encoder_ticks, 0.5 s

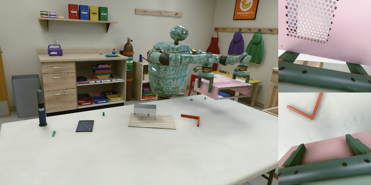R joints 106 29 -90 86 -123 113 124, 555 -141 210, 0 0 -100, -97 24 0, 110. L joints 96 21 -71 60 123 -128 -21, 634 181 210, 0 0 -100, -97 24 0, 110. Torso joints 261. Base. Camera 1436 -1350 600, -77 56 -30, 58 82 4
3255,2379,1020,3030,652,3335,3463,110,3143,2286,1236,2728,3451,588,1808,110,261,0,0,2048

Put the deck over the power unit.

3300,2391,1005,2976,672,3354,3351,110,3187,2225,1219,2687,3488,576,1880,110,262,0,0,2048
